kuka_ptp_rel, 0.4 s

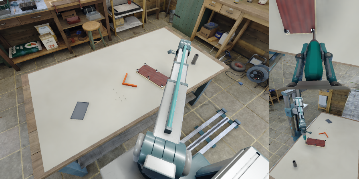R joints 53 87 138 138 3 -87 -68, 507 -579 148, 3 2 -100, 26 -97 -1, 28. Torso joints 680. Base. Camera 17 130 902, 51 -33 -79, -54 -84 0

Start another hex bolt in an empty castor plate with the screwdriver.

PTP_REL {A1 0.02, A2 0.33, A3 -0.2, A4 -0.2, A5 0.00, A6 -0.32, A7 -0.01}
GRIP(0.0)
